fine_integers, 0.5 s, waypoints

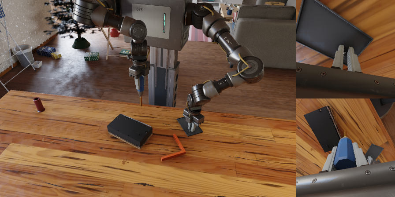R 382 41 275, 0 0 -100, -97 26 0, 34. L 334 326 17, 0 0 -100, 49 87 0, 11. Base. Camera 1188 427 892, -72 -31 -62, -38 92 -2
38173,4106,27539,-19160,24888,-42,3417,33358,32600,1690,-7913,-30366,-52,1092,0,0,0

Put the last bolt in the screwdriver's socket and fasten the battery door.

38141,4109,27649,-19161,24888,-42,0,33858,32330,1715,-6935,-30601,-41,1093,-2,0,3
